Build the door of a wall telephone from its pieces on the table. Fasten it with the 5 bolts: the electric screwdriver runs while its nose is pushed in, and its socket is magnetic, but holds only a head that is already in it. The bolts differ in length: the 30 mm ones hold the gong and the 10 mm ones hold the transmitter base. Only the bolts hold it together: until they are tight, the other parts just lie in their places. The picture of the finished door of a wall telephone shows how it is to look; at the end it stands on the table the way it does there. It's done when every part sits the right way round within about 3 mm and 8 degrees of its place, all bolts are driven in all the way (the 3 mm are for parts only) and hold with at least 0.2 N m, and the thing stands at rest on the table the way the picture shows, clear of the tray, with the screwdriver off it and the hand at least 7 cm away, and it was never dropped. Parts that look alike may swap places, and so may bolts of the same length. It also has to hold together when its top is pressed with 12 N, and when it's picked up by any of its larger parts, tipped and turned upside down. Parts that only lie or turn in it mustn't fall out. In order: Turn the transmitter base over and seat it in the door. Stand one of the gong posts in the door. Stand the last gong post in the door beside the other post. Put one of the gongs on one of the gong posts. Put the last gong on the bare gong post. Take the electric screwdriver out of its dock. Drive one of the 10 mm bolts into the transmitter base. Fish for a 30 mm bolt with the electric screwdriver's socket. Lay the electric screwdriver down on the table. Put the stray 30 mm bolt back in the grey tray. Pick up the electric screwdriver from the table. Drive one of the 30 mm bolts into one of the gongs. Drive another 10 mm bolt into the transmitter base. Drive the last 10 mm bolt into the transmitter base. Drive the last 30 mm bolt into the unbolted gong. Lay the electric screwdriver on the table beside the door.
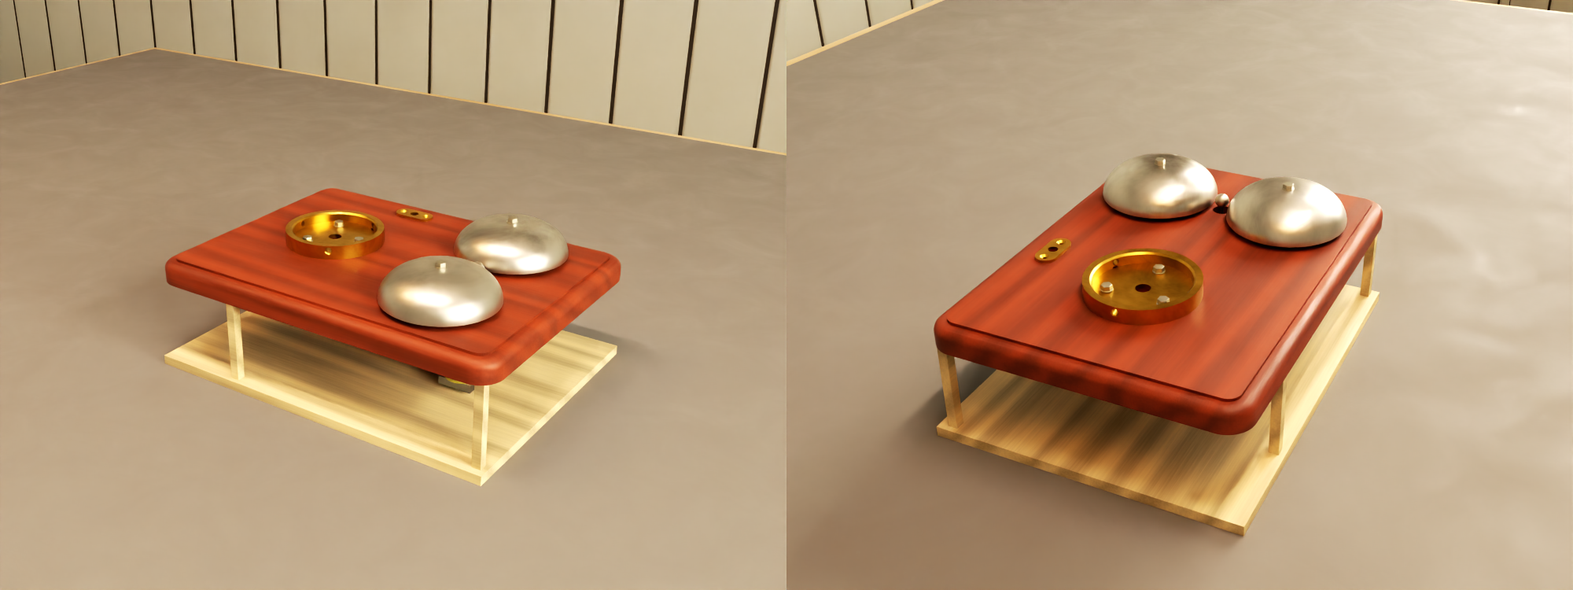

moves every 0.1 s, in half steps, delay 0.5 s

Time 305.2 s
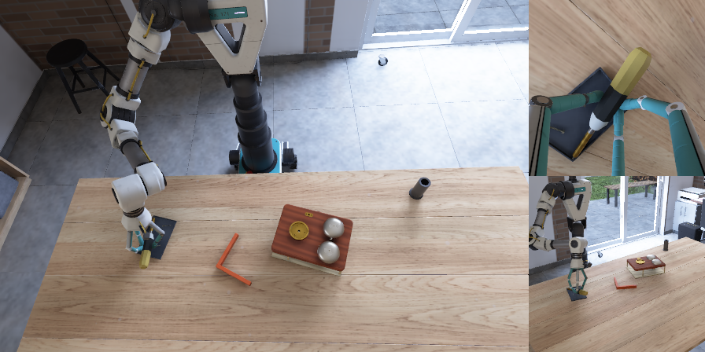C560 R373751328481595477403478492017t500473699i505507695m494507696e353696429

R494500504504490471500
R494498504503490470500
R494500504504490471500
R497500503505490469500
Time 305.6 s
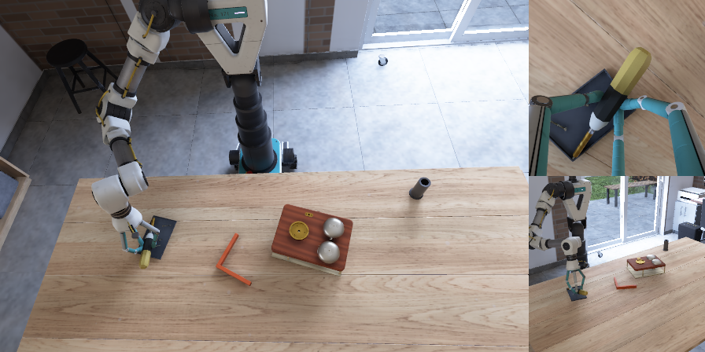C560 R373751328498598478401495487017t500473699i505507695m494507696e350694432

R495502502505492469500
R497502503504492471500
R496502505504490471500
R498500504502492477500
